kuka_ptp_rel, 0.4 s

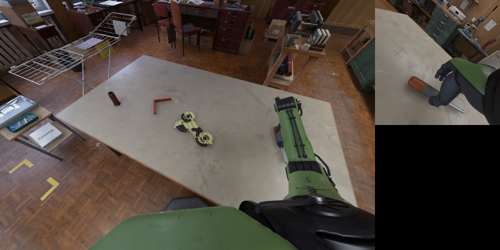R joints 23 42 76 -104 88, 451 -570 832, -2 -2 -100, -29 -96 2, 54, tips 15 12 124, 24 81 126, 6 82 125, -10 40 66. Torso joints 666. Base. Head -5 54. Camera 123 -7 1412, 59 -5 -81, -9 -100 0

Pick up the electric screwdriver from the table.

PTP_REL {A1 -0.05, A2 0.17, A3 -0.11, A4 0.12, A5 -0.05}
GRIP(53.9)
